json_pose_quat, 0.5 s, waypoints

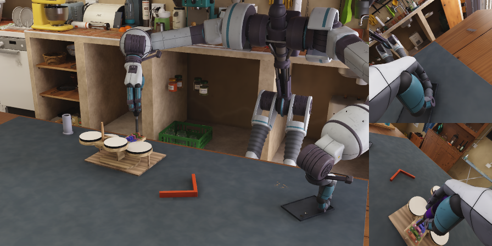R 628 -418 977, -1 1 -100, 94 34 0, 25, tips 22 36 153, 33 80 154, 9 82 154. L 708 353 762, -3 3 -100, 100 -3 -3, 0, tips 24 -49 133, 28 -67 135, 9 -54 87. Base. Camera 2017 472 1547, -84 -41 -37, -44 90 0
{"right": {"position": [0.628, -0.418, 0.977], "rotation": [0.005, -0.574, -0.819, -0.001], "gripper": 0.025, "thumb": [0.022, 0.036, 0.153], "index": [0.033, 0.080, 0.154], "middle": [0.009, 0.082, 0.154]}, "left": {"position": [0.708, 0.353, 0.762], "rotation": [0.021, -0.717, -0.697, -0.002], "gripper": 0.000, "thumb": [0.024, -0.049, 0.133], "index": [0.028, -0.067, 0.135], "middle": [0.009, -0.054, 0.087]}, "base": [0.000, 0.000, 0.000]}

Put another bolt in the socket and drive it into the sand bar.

{"right": {"position": [0.627, -0.418, 0.978], "gripper": 0.010, "thumb": [0.023, 0.063, 0.144], "index": [0.032, 0.071, 0.151], "middle": [0.009, 0.066, 0.147]}, "left": {"position": [0.708, 0.354, 0.768], "rotation": [0.020, -0.717, -0.697, -0.002], "thumb": [0.024, -0.051, 0.132], "index": [0.027, -0.065, 0.135], "middle": [0.009, -0.054, 0.085]}}
